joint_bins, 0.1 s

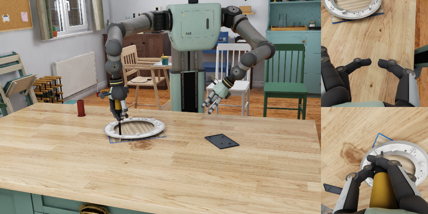R joints 84 51 -97 50 -74 8 -120, 613 -514 117, 8 7 -99, -86 -50 -10, 21, tips 0 -2 143, 23 -8 141, 0 37 147, -23 -10 140. L joints 57 19 -67 76 -71 6 116, 498 -71 99, -24 -65 -72, -94 34 0, 13, tips 0 16 128, 23 -103 129, 0 -14 130, -23 -102 129. Torso joints 756. Base. Camera 2193 -628 622, -94 18 -28, 20 98 -4

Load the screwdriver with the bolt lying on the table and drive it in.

128 128 128 128 128 128 128 12 128 128 128 128 128 128 128 128 128 128 128 128 128 128 128 128 128 128 128 26 128 128 128 128 128 128 128 128 128 128 128 128 128 128 128 128
